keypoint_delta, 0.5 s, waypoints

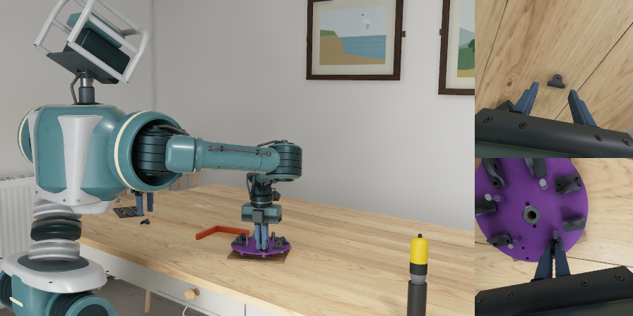R 72 495 1612, 1 100 0, 94 -1 -33, 6. L -339 491 2028, 0 100 0, -42 0 -91, 54. Base. Camera 543, 0 14 99, 100 0 0

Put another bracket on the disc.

R499500500487501505515501495
